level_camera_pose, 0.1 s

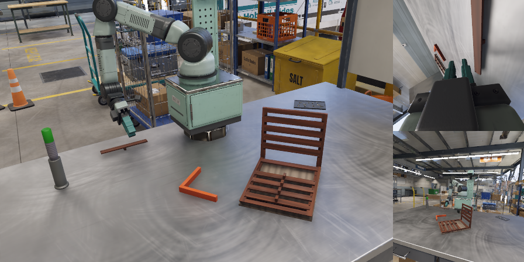R -294 584 1202, 44 58 -69, -24 81 53, 18. Camera 656, -3 44 90, 100 6 0
R427646551544558431476581553018

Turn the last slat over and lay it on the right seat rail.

R423649555538557427475582552018
